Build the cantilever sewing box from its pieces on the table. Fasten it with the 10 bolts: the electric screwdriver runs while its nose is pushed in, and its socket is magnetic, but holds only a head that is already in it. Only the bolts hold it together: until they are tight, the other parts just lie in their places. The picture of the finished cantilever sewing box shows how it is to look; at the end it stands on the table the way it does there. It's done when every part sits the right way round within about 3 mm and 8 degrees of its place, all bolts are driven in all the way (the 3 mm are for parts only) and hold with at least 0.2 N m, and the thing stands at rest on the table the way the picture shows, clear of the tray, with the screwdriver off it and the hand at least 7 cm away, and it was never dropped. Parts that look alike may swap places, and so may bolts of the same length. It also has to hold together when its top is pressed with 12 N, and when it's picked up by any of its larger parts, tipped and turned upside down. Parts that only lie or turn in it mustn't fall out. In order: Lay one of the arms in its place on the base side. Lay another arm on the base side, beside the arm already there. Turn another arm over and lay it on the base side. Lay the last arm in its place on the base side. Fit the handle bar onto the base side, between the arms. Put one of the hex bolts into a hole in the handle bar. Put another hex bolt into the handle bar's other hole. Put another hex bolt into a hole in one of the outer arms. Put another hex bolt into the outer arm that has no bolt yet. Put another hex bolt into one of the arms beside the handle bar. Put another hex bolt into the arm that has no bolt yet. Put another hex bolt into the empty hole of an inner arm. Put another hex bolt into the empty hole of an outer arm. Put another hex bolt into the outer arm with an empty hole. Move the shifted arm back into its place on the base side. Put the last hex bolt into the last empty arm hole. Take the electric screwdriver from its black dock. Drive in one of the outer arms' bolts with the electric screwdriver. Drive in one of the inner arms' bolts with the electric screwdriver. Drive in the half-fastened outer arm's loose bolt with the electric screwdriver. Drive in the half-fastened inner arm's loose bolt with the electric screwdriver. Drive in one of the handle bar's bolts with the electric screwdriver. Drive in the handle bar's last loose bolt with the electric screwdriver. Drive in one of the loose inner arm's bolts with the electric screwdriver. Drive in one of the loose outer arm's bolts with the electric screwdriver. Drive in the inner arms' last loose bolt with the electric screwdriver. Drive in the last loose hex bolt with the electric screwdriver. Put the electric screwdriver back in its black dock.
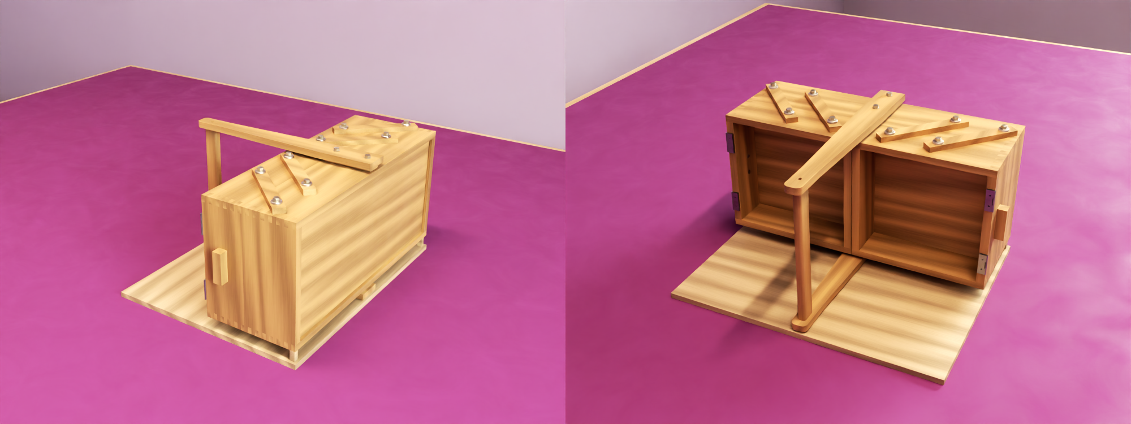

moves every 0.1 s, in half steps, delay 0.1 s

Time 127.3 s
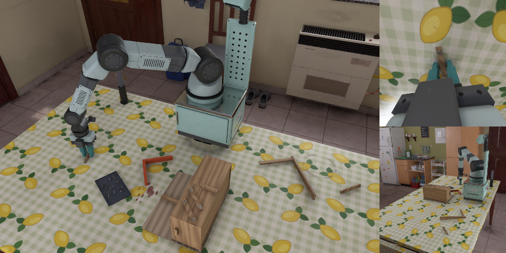C540 R378743494500600499401500512023e427619495

hold
hold
hold
R500500500500500500496
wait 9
R500498500
R502492499
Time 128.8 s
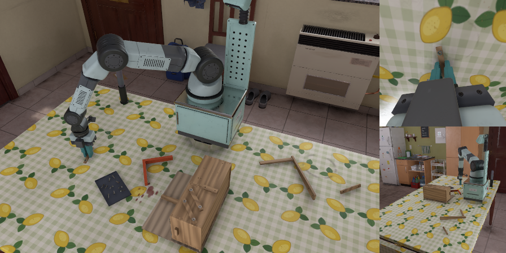C540 R378743494500600499401500512012e427619495

R504484498500498500500
R509472491500496500500
R516460482500494500500
R521446470502490499500
R529436462502486499500
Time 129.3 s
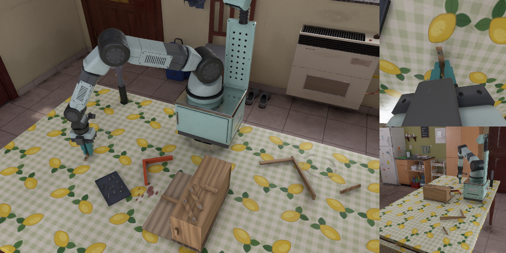C540 R380736491500600499400500509012e429614495

R536428454500482500500
R543424451500480500500
R551428452500478500500
R557434456499478498500
R564436457499478498500
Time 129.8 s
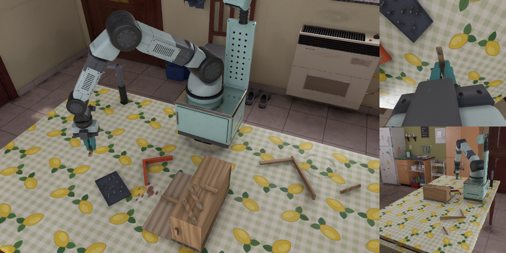C540 R391718480499600500400499491012e441597490

R571434458502476499500
R573436462502476499500
R574440465500474500500
R578448468499474498500
R586456467499472498500
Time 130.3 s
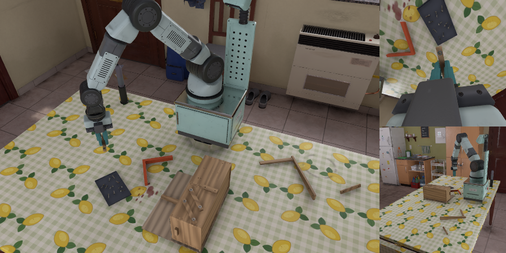C540 R410701469499600500405499469012e458581489

R593466468500470500500e566460500
R594476469502468499500
R593484468502466499500
R591492464499464498500
R582498464499464498500
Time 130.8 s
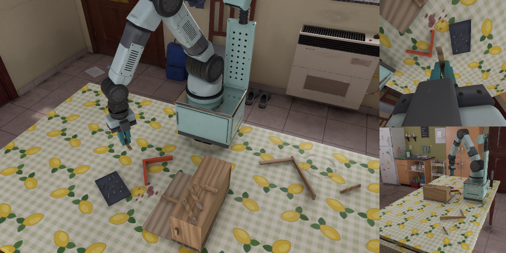C540 R434694461500600500418500443012e474571489

R579498461500462500500
R573496457500462500500
R567498454500464500500
R562500449500464500500
R562500444500462500500
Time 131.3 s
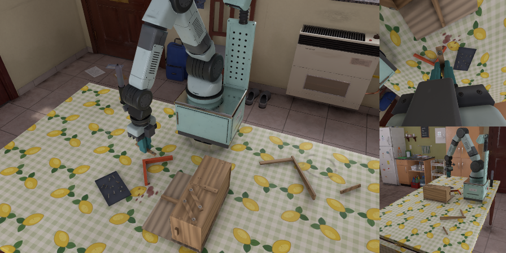C540 R454694450500600500442500419012e483569488

R561500447499464498500
R564502448499464498500
R567504449500464500500
R568508453500464500500
R573512457500462500500
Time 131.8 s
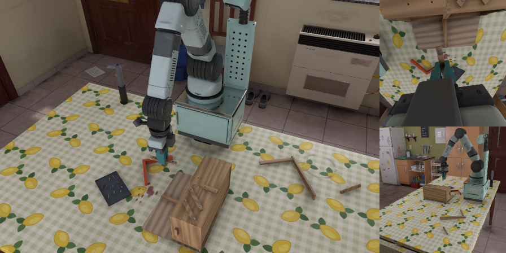C540 R469694437500600500469500405012e488570482

R577514462499462498500e529510471
R581512471499464498500
R582508482500464500500
R583506492500464500500
R581506498500464500500
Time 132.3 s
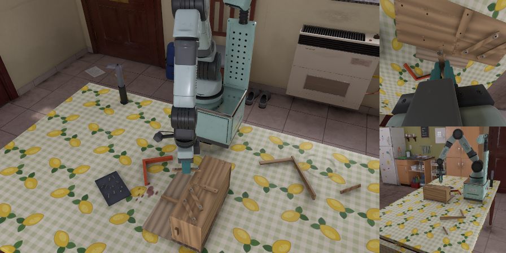C540 R492697428500600500506500400012e496572476

R570508503500470500500
R558512506499474498500
R544516508499480498500
R529516506500488500500
R514512502500494500500
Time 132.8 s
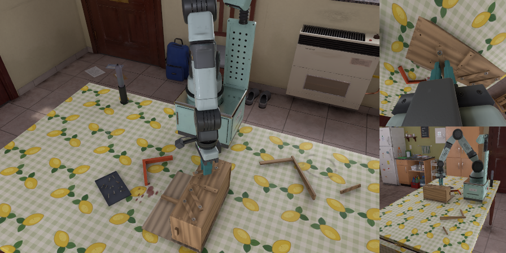C540 R508700430500600500529500404012e502573474

R504508500
hold
R500502500
hold
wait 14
R500506500
